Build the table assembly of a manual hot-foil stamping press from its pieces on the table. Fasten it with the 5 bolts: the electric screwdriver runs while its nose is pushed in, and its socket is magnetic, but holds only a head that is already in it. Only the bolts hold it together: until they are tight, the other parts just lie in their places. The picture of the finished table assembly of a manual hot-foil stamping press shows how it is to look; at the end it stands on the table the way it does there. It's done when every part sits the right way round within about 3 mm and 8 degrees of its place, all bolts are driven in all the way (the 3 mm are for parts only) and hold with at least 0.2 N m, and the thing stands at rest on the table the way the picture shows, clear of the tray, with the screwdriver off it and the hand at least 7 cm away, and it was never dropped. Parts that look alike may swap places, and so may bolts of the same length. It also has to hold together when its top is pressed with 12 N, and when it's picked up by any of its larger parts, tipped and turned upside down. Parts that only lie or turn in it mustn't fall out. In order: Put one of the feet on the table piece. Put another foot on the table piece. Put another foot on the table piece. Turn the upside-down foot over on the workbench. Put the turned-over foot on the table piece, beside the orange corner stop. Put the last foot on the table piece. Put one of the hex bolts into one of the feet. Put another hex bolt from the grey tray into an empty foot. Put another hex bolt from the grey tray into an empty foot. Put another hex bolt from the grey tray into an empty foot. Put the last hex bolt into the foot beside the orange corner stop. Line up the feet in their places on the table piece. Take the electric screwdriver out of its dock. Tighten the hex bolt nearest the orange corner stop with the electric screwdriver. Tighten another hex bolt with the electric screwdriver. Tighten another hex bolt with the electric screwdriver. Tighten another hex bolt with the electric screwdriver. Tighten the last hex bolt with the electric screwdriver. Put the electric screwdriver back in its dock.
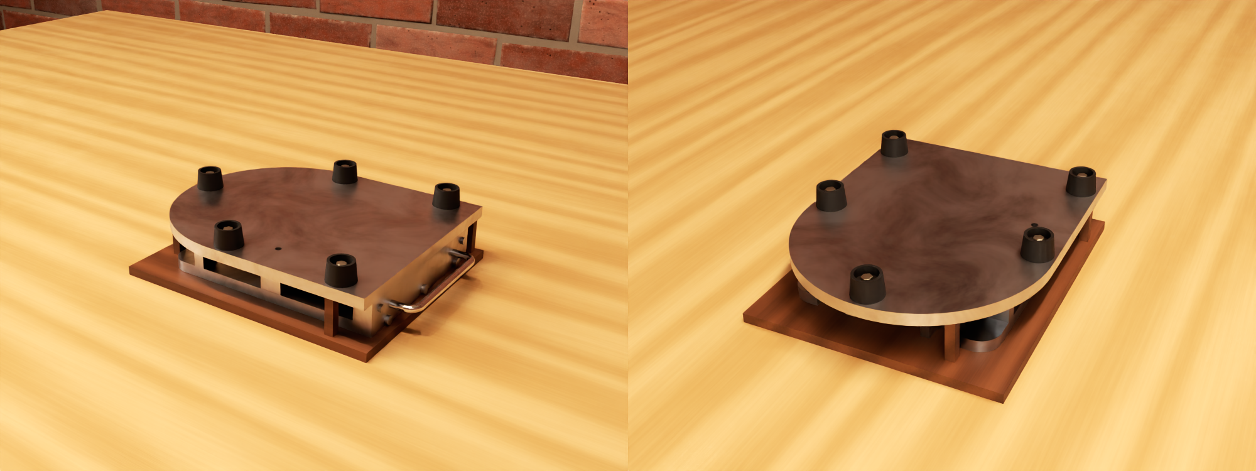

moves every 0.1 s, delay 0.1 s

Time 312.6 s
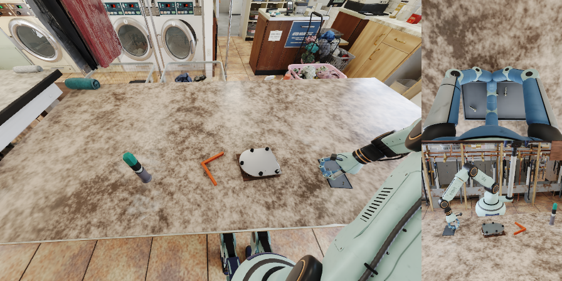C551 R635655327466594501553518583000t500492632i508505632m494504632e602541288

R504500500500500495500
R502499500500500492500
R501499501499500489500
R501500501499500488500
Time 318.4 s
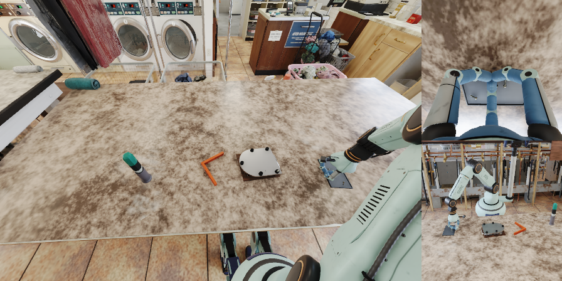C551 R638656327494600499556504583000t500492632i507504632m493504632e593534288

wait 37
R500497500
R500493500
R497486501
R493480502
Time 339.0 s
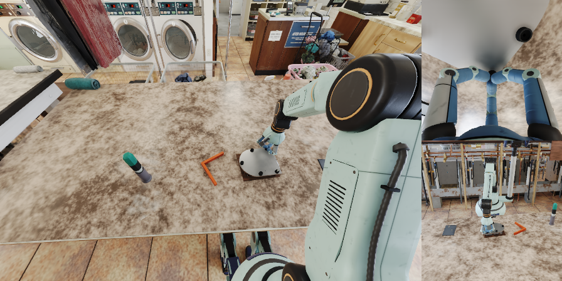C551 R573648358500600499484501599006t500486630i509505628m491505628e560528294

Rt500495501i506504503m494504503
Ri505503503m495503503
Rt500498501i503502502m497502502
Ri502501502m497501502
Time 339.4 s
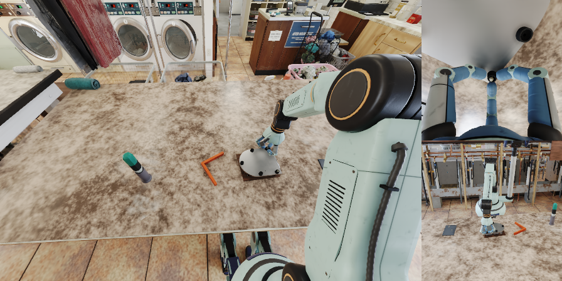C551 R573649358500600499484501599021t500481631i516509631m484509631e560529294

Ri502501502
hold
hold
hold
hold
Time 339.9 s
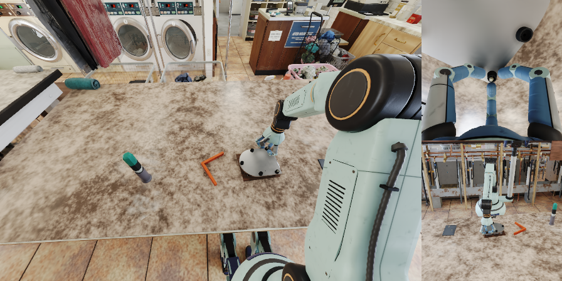C551 R573649358500600499484501599025t500479632i518511633m482511632e560529294

hold
hold
hold
Rm500501500
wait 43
R500496500
R500492500
R505489497
R511489494t500504500i496497500m504497500
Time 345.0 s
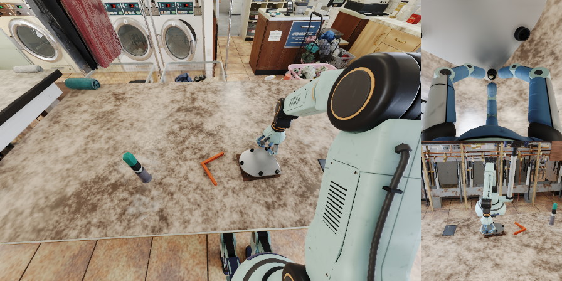C551 R574646357500600499484501599025t500479632i518511633m482511632e560527293

R520491490500503500500t500505500
R528494486500505500500i496497500m504497500
R537496482500509500500t500504500i496498500m504498500
R542498479500512500500t500500499i497499499m502499499
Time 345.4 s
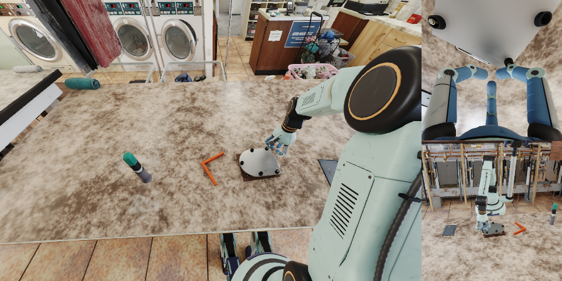C551 R585643352500600499492501600015t500485632i514508633m487508633e564525289

R545500478500513500500t500502498i495498497m504498497
R544500478500513500500t500502498i496498497m504498497
R545500478499513499500t500502499i497498498
R545500478499513499500t500501500
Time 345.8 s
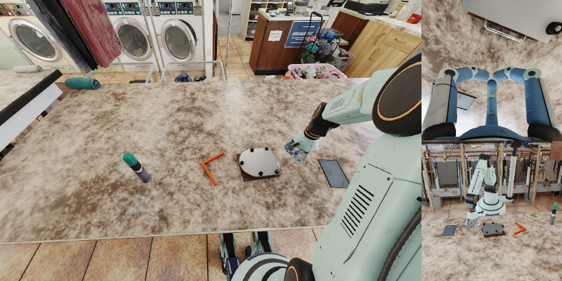C551 R604643342499600499512501599007t500487630i509506630m491506630e571524286

R545500478500514500500m501499500
R543500478500514500500t500501500i499499500
R543500477500513499500t500501500
R544500476500513499500t500499502i503502503m497502503
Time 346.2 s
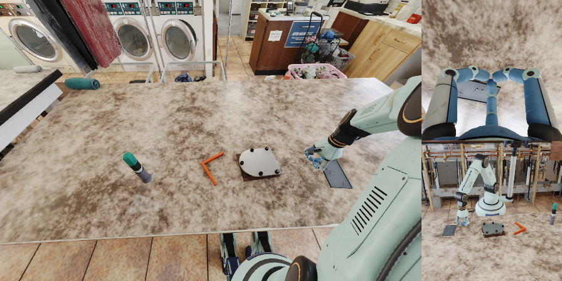C551 R624643332499600499532501595005t500488631i508505630m491505630e579524283

R545501477499514499500t500499502
R545501477499514499500
R543504478500512499500
R540507479500510500500
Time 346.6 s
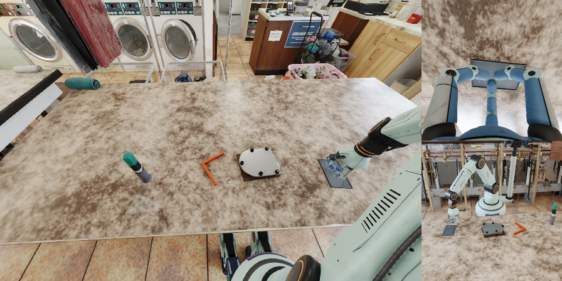C551 R643644322499600499550501587010t500487632i511507633m489507633e589527281

R531511484500507500500
R523514489500504499500
R514512493
R509509495
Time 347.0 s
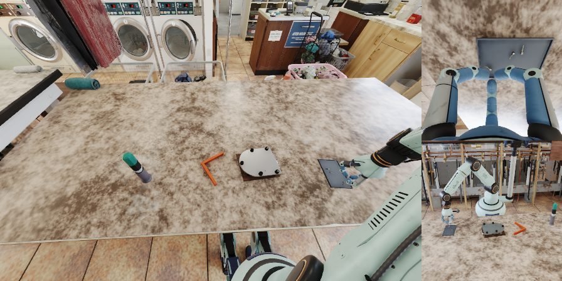C551 R653649317499600499556501583011t500487632i511507633m489507633e596532281

R504506497
R502505499
hold
hold
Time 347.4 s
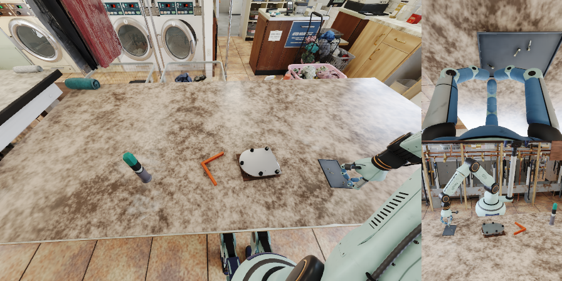C551 R655651316499600499556501583011t500487632i511507633m489507633e598533282

hold
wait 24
R500499500
R500495500
R501489501
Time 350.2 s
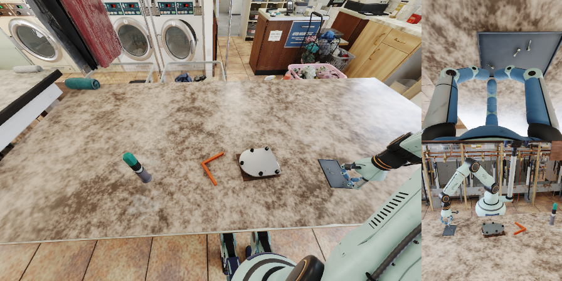C551 R655650316500600499556501583011t500487632i511507633m489507633e597532281

R501480502
R501471502
R501463503
R503461505t500497500i503501500m498501500
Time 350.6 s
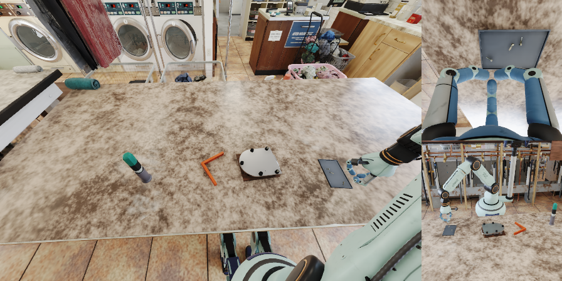C551 R655638317500600500556500583011t500487632i511507633m489507633e594528279

R505465511499498500500
R507474516499496500500t500498500i502501500m498501500
R507486519500495501500
R507493519500494501500
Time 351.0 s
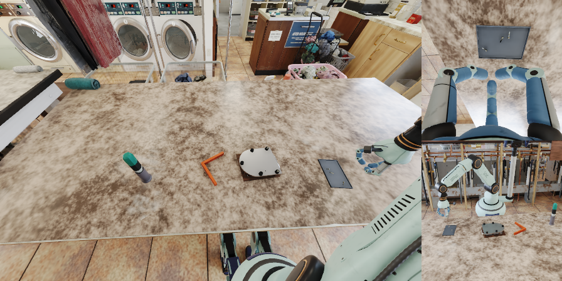C551 R658627323499600499552501585016t500484632i514508633m487508633e593528279

R506498516500495500500
R504500511
R503500506501499500500
R502500503500499500500
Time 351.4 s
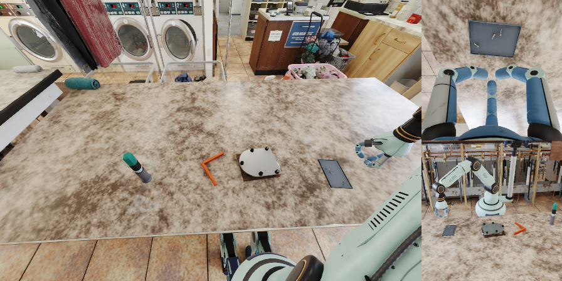C551 R660626328499600499548501588016t500484632i514508633m486508633e595531281

R501500501500499500500
R500500501
hold
hold
hold
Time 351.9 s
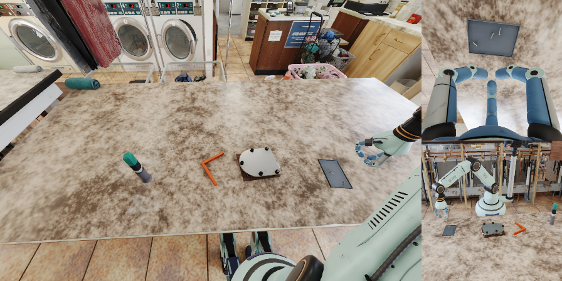C551 R660626329499600499547501588016t500484632i514508633m486508633e595531281

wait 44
Rt500501500i499500500m501499500
R499501500500498500500t500503499i496498498m503498498
R498502501500496500500t500503498i496497497m504497497
R497505502500493500500t500503498i496497497m504498497
R495507502500489500500t500502499
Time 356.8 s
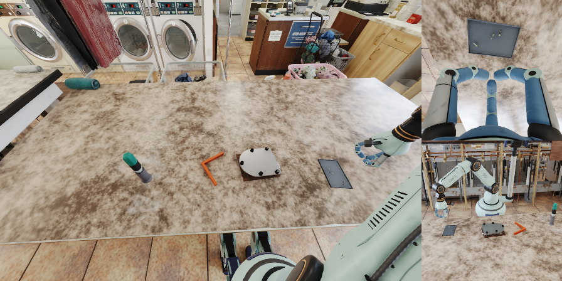C551 R659627329499600499542501591008t500487631i510505630m490506630e595531282

R494510503500485500500m502499500
R493511504500482500500i499500500
R492512503500481500500t500499502i503502503m497501503
R492512503500482500500i503502503
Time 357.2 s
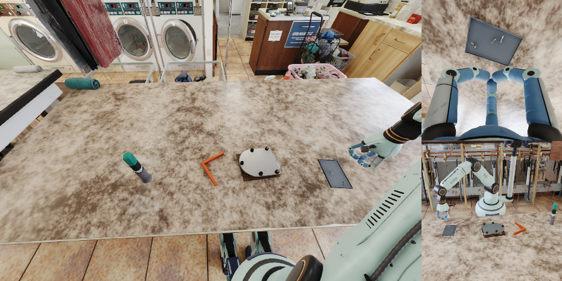C551 R656632330499600499517501598006t500488631i509505630m491505631e594532283

R493511503500482500500
R493511503500481500500
R492512504500481500500
R492512504500482500500
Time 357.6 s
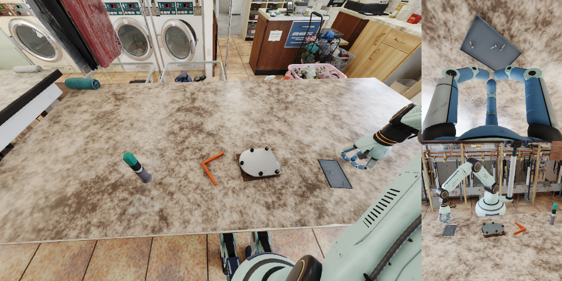C551 R653637332500600499489501599010t500487633i512507632m488506633e594532285

R492512503500482500500
R493511503500483500500
R494511503500486500500
R494512503500488500500
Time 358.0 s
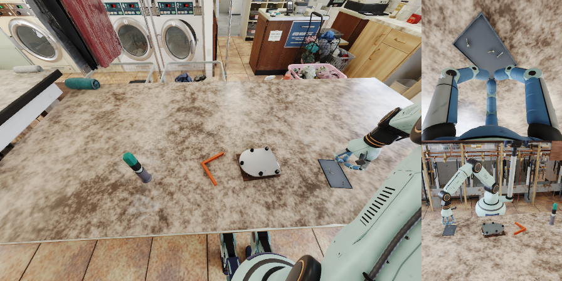C551 R650642333500600499465501594010t500487633i512507632m488506633e593533286

R493515503500491500500
R492518503501495500500
R494516503501497500500
R495511502500499500500
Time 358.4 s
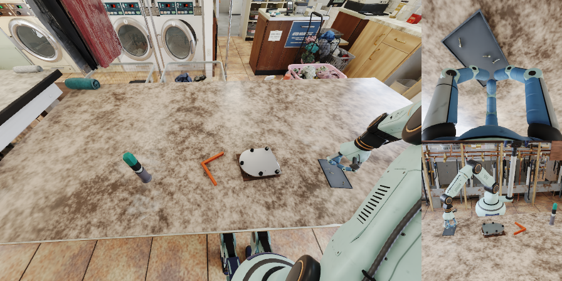C551 R647649334500600499456501590011t500487633i512507632m488506633e594535288

R497506501
R499504500
R500502500
hold
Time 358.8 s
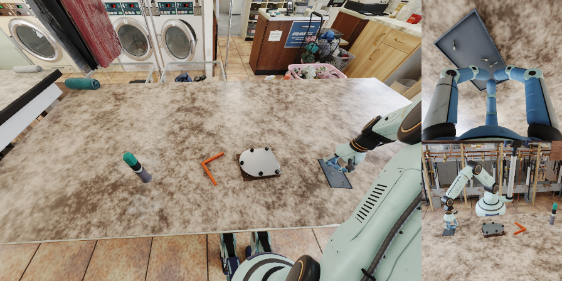C551 R646651335500600499456501590011t500487633i512507632m488506633e594536289

hold
R500500500
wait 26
R500501500
R499503499500501500500
R499505499
R499506499500501500500
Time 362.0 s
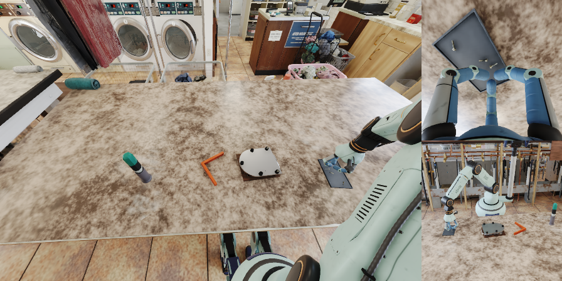C551 R646652334500600499457501590011t500487633i512507632m488506633e594537289

R499506498500501500500
R499505498500502500500
R500505498
R500505499
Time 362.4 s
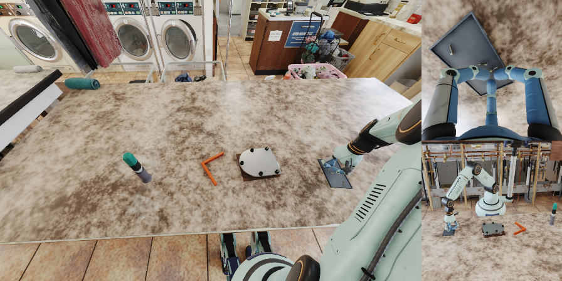C551 R646654334500600499459501591011t500487633i512507632m488506633e594537290

R500506499
R500506500
R500505500500501500500
R500503500
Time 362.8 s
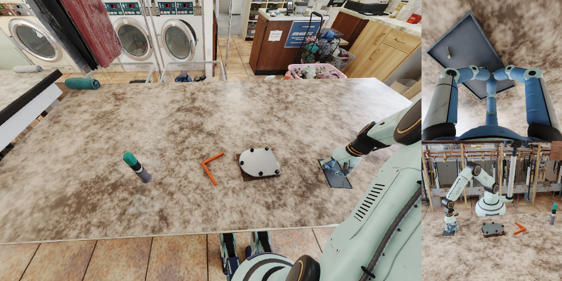C551 R646657333500600499460501591011t500487633i512507632m488506633e595538290

R500502500500500500500
R500502500
R500502501
R500502500
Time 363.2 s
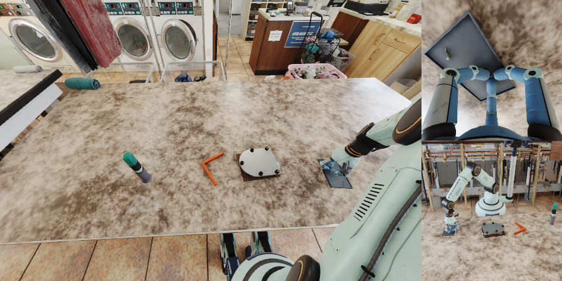C551 R646658334500600499460501591011t500487633i512507632m488506633e595539291

R501502500
R501502500
R500500500
hold
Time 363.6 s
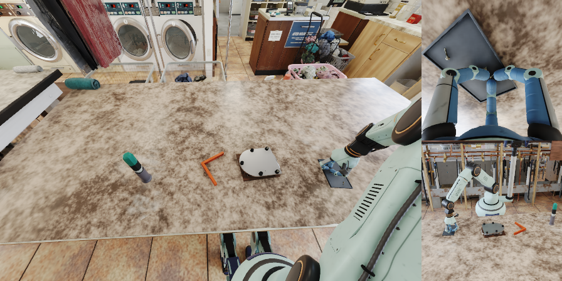C551 R646658334500600499460501591010t500487633i511506632m488506633e596539291

hold
hold
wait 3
Rt500505500i496498500m505498500
hold
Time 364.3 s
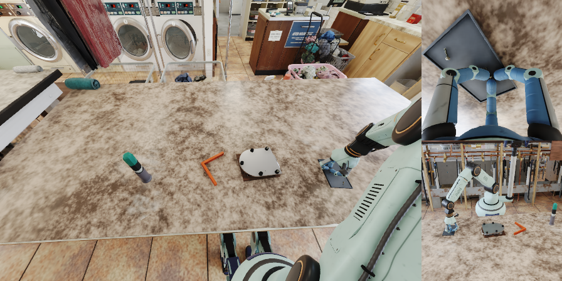C551 R646658333500600499460501591010t500487633i511506632m488506633e595539291

Rt500505500i496498500m505498500
Rt500501500i496498501m500500499
Rt500500499
Rt500501499m501499499
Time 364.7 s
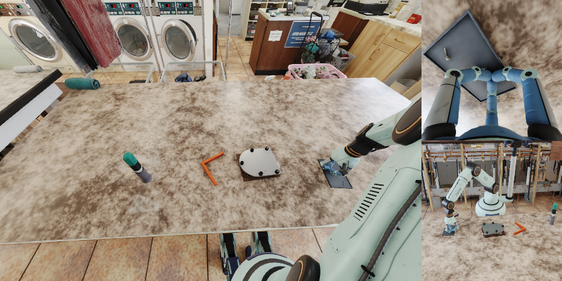C551 R646658334500600499460501591002t500491633i506504632m491505633e595539291

Rt500503498i499499499m504497498
hold
hold
hold
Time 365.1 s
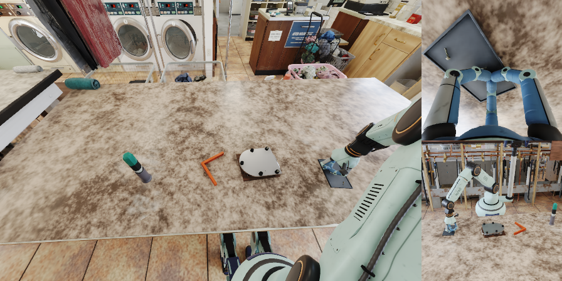C551 R646658334500600499460501591000t500491633i506503632m492504632e595539291

R502500501
R505500502
R506501503
R506501503
